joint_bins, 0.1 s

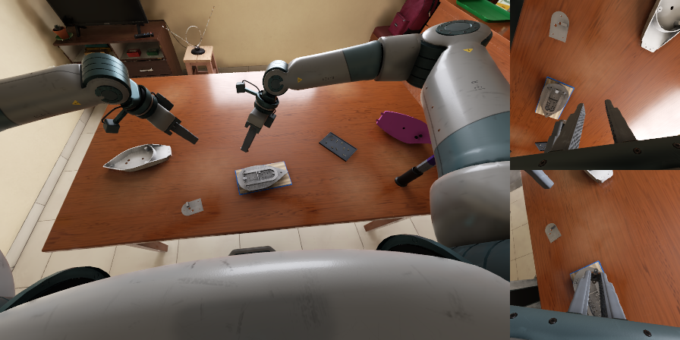R joints 90 29 -106 106 -81 56 9, 534 -13 156, -12 36 -92, 87 -40 -27, 17. L joints 83 53 -84 129 -104 73 30, 535 171 232, 24 -29 -93, 73 68 -2, 41. Torso joints 740. Base. Camera 122 -6 688, 50 -5 -86, -9 -100 0

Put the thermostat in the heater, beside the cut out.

129 119 118 134 112 132 125 0 129 131 125 124 133 138 129 82 132 128 128 128
